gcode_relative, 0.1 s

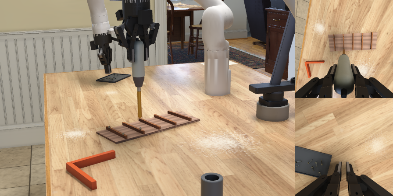R 440 -597 77, -10 5 -99, 43 90 0, 10. L 437 39 243, 0 0 -100, -94 -35 0, 36. Camera 678 1230 450, -21 -94 -27, -97 22 -3

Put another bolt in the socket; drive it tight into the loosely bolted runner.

T1 G91 G1 X0.6 Y-22.1 Z-2.0 A-0.6 B-1.5 C1.9 S10.0
T2 G91 G1 X0.0 Y0.0 Z0.0 A0.0 B0.0 C0.0 S25.8
